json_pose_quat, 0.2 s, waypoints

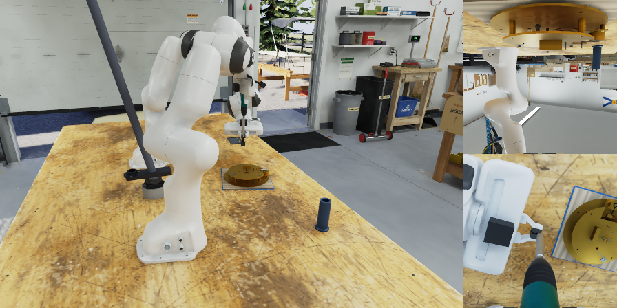R 467 194 329, 3 0 -100, 0 -100 0, 30. L 469 206 145, -34 -91 -23, 94 -35 0, 3. Camera -75 -1236 654, 29 88 -37, 95 -32 0
{"right": {"position": [0.467, 0.194, 0.329], "rotation": [0.002, -1.000, 0.001, -0.014], "gripper": 0.030}, "left": {"position": [0.469, 0.206, 0.145], "rotation": [0.356, 0.643, 0.448, -0.510], "gripper": 0.003}}

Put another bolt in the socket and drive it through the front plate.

{"right": {"position": [0.467, 0.194, 0.337], "rotation": [0.001, -1.000, 0.001, -0.016], "gripper": 0.001}, "left": {"gripper": 0.000}}
